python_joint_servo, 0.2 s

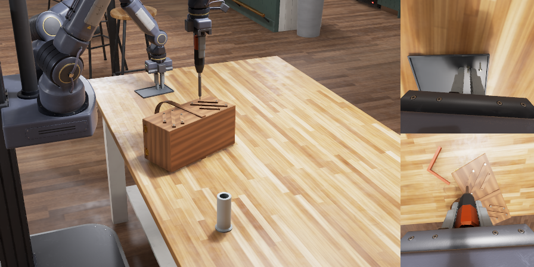R joints -19 34 -7 80 -17 71 19, 523 -144 1091, 1 -1 -100, 0 -100 1, 32. L joints 20 62 -11 74 -14 37 -99, 526 395 775, 1 0 -100, 100 8 1, 11. Torso joints 580. Base. Camera -83 -1859 1673, 30 85 -44, 94 -34 -1
right.servo_j([-0.326, 0.595, -0.116, 1.396, -0.298, 1.244, 0.336])
right.gripper.move(0.032)
left.servo_j([0.342, 1.075, -0.188, 1.292, -0.248, 0.653, -1.725])
left.gripper.move(0.011)
torso.move(0.580)
base.move(0.000, 0.000, 0.000)

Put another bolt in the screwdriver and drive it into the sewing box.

right.servo_j([-0.327, 0.594, -0.116, 1.394, -0.297, 1.248, 0.336])
right.gripper.move(0.001)
left.servo_j([0.342, 1.078, -0.189, 1.294, -0.251, 0.644, -1.726])
